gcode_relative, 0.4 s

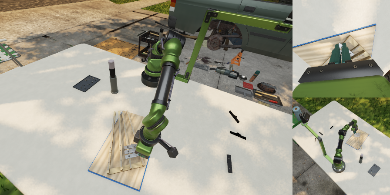R 511 197 48, 1 -9 -100, 99 10 0, 10. Camera 721 275 562, -66 -29 -69, -47 88 8

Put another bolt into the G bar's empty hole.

G91 G1 X-12.8 Y-26.6 Z25.2 A0.4 B0.5 C3.6 S13.0
